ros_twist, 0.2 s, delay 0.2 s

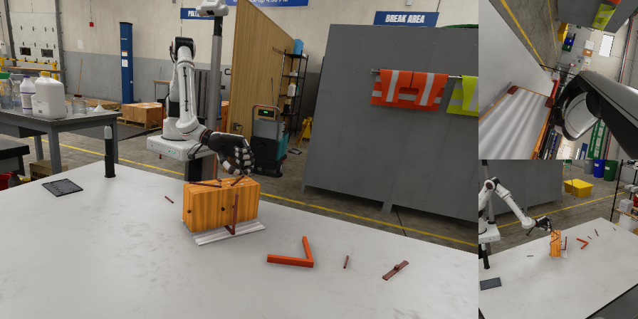R 332 649 161, 37 82 -43, -91 41 0, 0, tips 24 53 154, 26 81 157, 9 62 105, -14 57 94, -30 56 84. Base. Camera 1132 1136 503, -80 -52 -30, -56 82 10

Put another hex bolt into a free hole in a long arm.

twist: {linear: {x: -0.006, y: -0.013, z: 0.007}, angular: {x: 0.00, y: 0.00, z: 0.00}}
gripper: {position: 0.000}
thumb: {thumb_x: 0.000, thumb_y: 0.000, thumb_z: 0.000}
index: {index_x: 0.000, index_y: 0.000, index_z: 0.000}
middle: {middle_x: 0.000, middle_y: 0.000, middle_z: 0.000}
ring: {ring_x: 0.000, ring_y: 0.000, ring_z: 0.000}
little: {little_x: 0.000, little_y: 0.000, little_z: 0.000}
cmd_vel: {linear: {x: 0.000, y: 0.000}, angular: {z: 0.00}}
